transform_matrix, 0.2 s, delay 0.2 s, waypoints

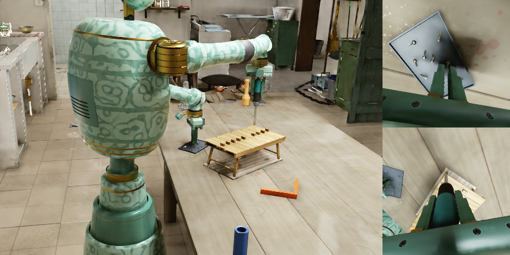R 627 -145 1035, 0 0 -100, 70 -71 0, 31. L 442 61 785, 0 0 -100, 45 89 0, 8. Base. Camera -815 -1275 1507, 64 69 -34, 74 -67 2
right matrix: 0.710 0.705 -0.001 0.627 0.705 -0.710 0.005 -0.145 0.002 -0.004 -1.000 1.035; gripper: 0.031
left matrix: -0.893 0.449 0.001 0.442 0.449 0.893 0.004 0.061 0.001 0.004 -1.000 0.785; gripper: 0.008
base: 0.000 0.000 0.000

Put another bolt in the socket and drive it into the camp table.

right matrix: 0.713 0.701 0.007 0.628 0.701 -0.713 -0.001 -0.145 0.004 0.005 -1.000 1.031; gripper: 0.000
left matrix: -0.893 0.449 0.005 0.443 0.449 0.893 0.003 0.060 -0.003 0.005 -1.000 0.785; gripper: 0.009
